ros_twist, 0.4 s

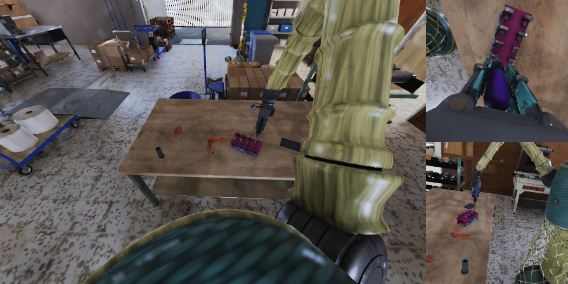R 595 -614 1036, 0 0 -100, 57 -82 0, 29. Base. Head -27 47. Camera 122 -37 1618, 61 -31 -73, -45 -89 0

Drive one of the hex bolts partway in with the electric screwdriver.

twist: {linear: {x: 0.004, y: 0.000, z: -0.006}, angular: {x: 0.00, y: 0.00, z: 0.00}}
gripper: {position: 0.015}
cmd_vel: {linear: {x: 0.000, y: 0.000}, angular: {z: 0.000}}
head: {pan: 0.00, tilt: 0.00}
